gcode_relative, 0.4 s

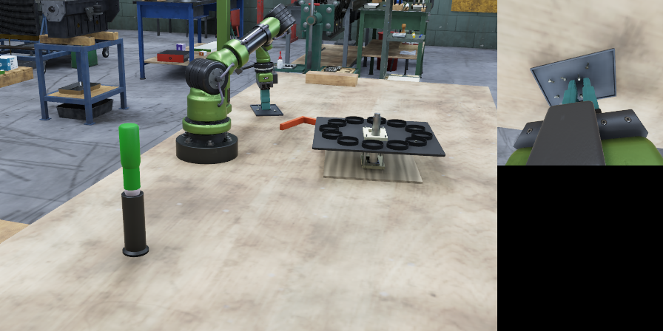R 16 526 21, 6 2 -100, 40 -92 0, 15. Camera 563 -1418 504, -28 90 -33, 95 30 1

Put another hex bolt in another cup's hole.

G91 G1 X0.0 Y0.0 Z-4.8
